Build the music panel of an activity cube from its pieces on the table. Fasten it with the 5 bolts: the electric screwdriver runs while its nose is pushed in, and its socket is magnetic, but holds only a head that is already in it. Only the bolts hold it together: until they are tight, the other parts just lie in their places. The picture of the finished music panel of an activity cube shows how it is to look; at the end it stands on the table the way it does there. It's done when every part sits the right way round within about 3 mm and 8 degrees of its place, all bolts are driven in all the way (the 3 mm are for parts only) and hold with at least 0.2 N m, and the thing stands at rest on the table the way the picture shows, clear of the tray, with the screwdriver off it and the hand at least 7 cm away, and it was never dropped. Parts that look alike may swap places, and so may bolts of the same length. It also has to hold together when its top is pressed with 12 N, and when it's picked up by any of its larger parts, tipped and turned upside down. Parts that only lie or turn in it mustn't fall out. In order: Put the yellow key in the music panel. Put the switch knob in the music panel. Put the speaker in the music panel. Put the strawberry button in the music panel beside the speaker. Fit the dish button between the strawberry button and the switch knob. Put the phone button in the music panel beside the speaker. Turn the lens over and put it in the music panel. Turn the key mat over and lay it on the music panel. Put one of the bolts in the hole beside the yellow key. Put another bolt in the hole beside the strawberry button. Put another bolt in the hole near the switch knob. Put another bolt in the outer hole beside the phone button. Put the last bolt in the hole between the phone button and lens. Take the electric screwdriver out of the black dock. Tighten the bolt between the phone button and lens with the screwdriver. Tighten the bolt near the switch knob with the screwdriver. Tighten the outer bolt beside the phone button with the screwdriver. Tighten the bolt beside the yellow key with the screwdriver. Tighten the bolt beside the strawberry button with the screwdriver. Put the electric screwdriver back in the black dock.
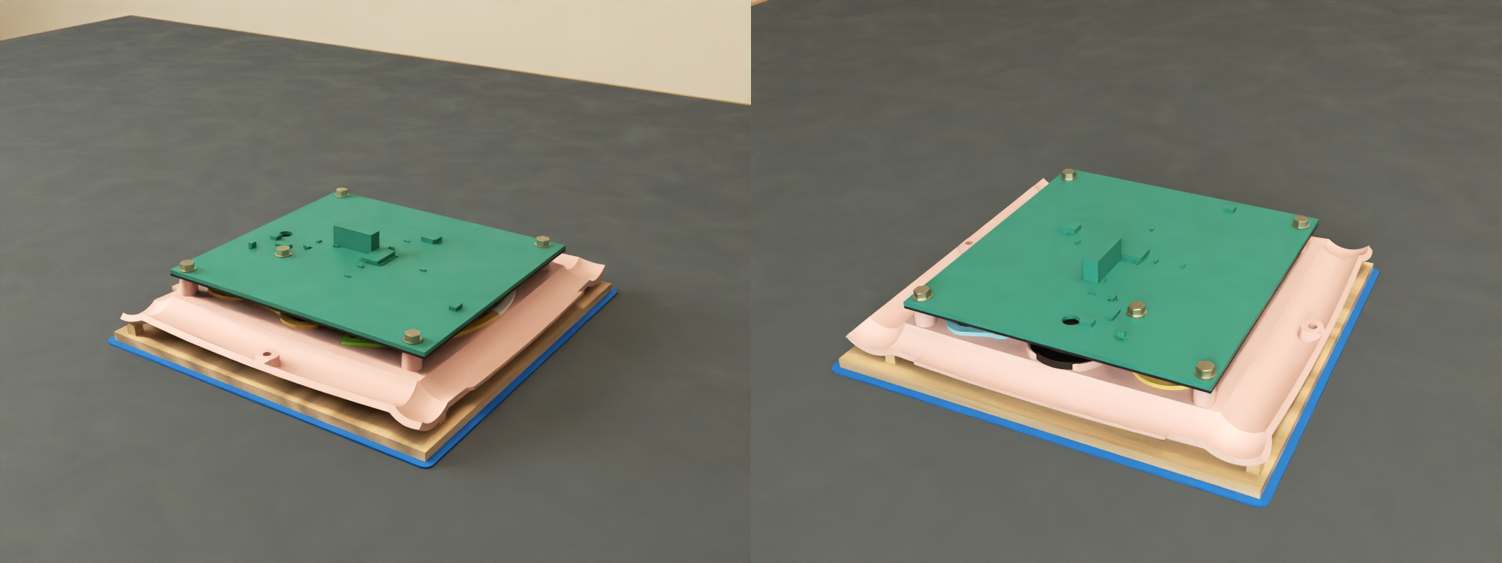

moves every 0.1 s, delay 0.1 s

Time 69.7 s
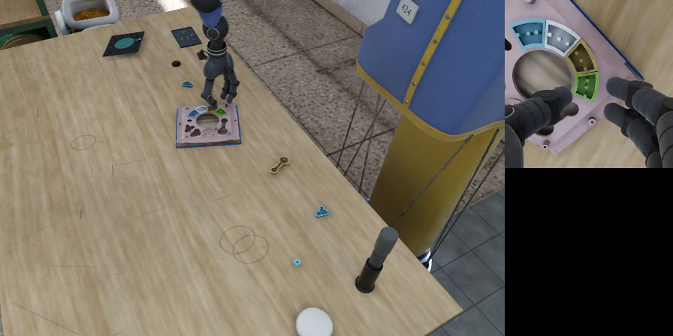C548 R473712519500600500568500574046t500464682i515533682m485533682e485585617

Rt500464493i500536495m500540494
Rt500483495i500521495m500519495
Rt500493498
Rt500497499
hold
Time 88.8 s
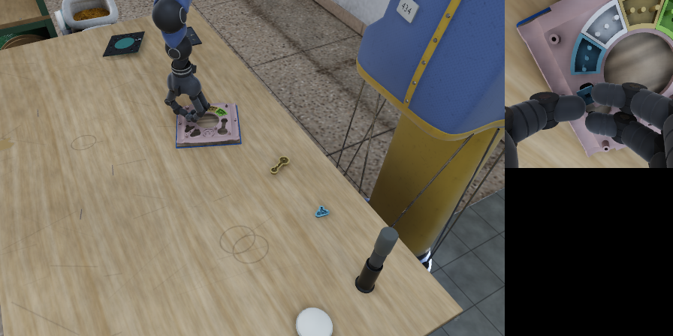C548 R447720506500600501593500464001t500485659i515511660m485508659e469582597

R501504499e501511502
R501501499
hold
hold
hold
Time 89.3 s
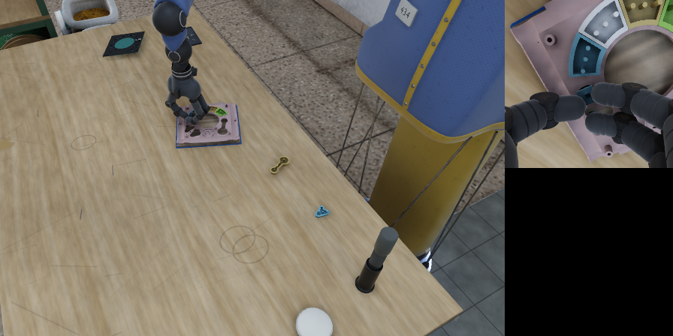C548 R447722506500600501592500462001t500485659i515511660m485508659e470585597

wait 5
R501500499
hold
hold
R501498500
hold
hold
hold
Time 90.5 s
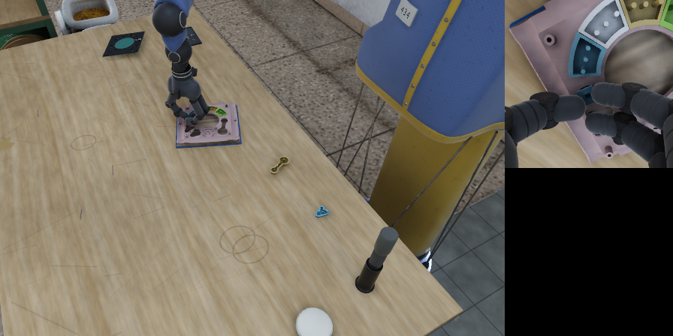C548 R447723506500600501592500462001t500485659i515511660m485508659e470586597

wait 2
R501499500
R501500500
R501500499
R501500499
R501500500
R501500500
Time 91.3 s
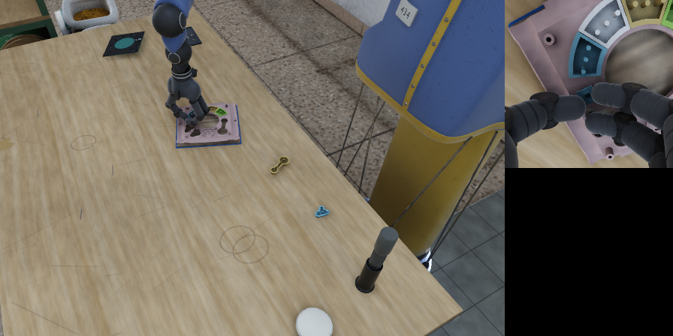C548 R447724506500600501592500462001t500485659i515511660m485508659e469586597

R500501499
R500501499
R501501500t500503498
R501501500
R501501500
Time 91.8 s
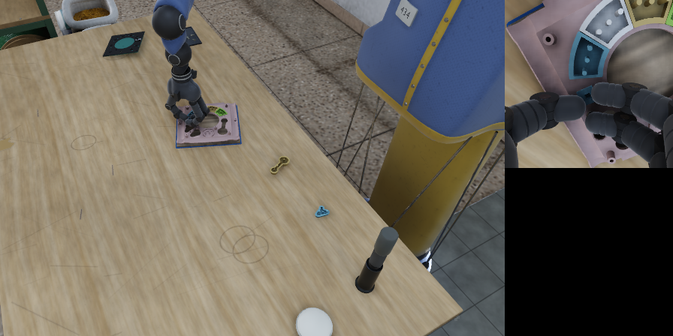C548 R446725506500600501592500462001t500485659i515511660m485508659e469587597

R501501500
hold
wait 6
Rt500502499i500498499
Rt500501500i500499500
Rt500498500i500501500m500502500
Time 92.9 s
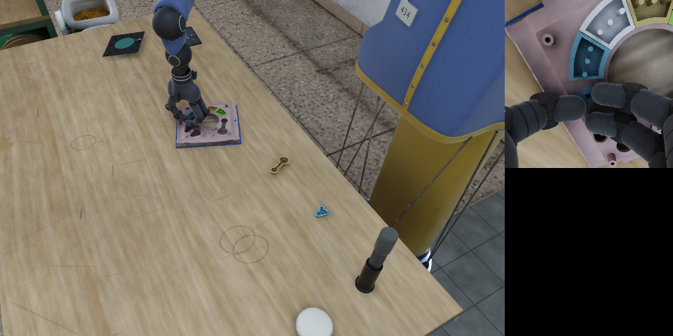C548 R446726506500600501592500462001t500486659i515512660m485508659e469587597

Rt500497500i500503500m500503500
Rt500495500i500505500m500505500
Rt500492500i500508500m500509500
Rt500493501i500508500m500509501
Rt500494500i500507500
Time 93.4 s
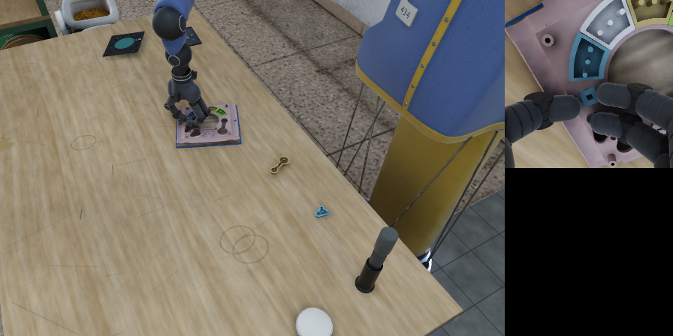C548 R446726506500600501592500462014t500479658i515517660m485514659e469587597

Ri500502500
Ri500499500
R501498499t500501500
R502494499t500503500
R502490499
R501487500t500502500
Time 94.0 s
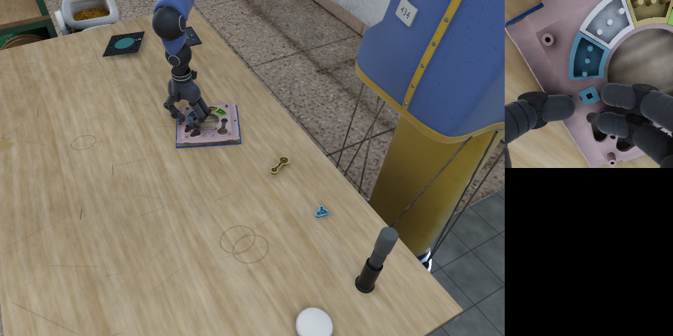C548 R446725506500600501592500462021t500476658i515520660m485519660e469587597

R501485500
R501485500
R501488500t500501500
hold
hold
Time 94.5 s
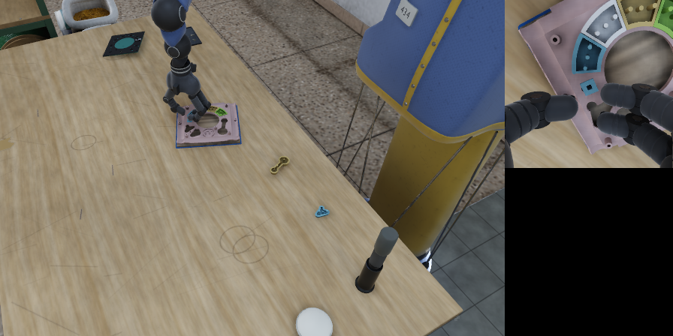C548 R446718506500600501592500462018t500478658i515520660m485519660e471585599

hold
hold
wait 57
R501498500
R499495504
R497490509500501500500t500499500m500501500
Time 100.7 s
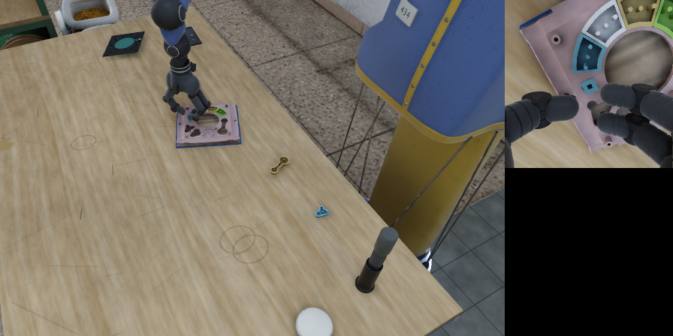C548 R446718506500600501592500462018t500479658i515520660m485519660e471584599

R496488518e511495516
R494489526500501500500i500501500m500502500
R492492534
R490495539
R488496541500501500500
